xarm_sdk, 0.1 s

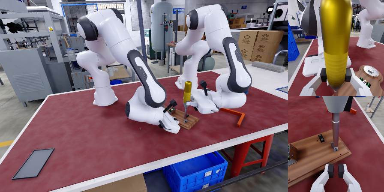R 521 -6 45, -1 89 -46, 100 1 -1, 9. L 521 57 155, -26 -96 5, -96 26 1, 33. Camera 1099 -320 519, -87 22 -44, 28 96 -6
right.set_servo_cartesian([520.7, -5.8, 45.2, -179.1, -62.5, 89.7])
right.set_gripper_position(95)
left.set_servo_cartesian([521.4, 56.5, 155.4, 7.1, -87.4, 67.7])
left.set_gripper_position(355)

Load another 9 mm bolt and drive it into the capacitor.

right.set_servo_cartesian([525.2, -1.7, 38.3, -179.6, -62.2, 89.6])
right.set_gripper_position(101)
left.set_servo_cartesian([521.8, 57.7, 146.4, 7.6, -87.4, 67.3])
left.set_gripper_position(0)
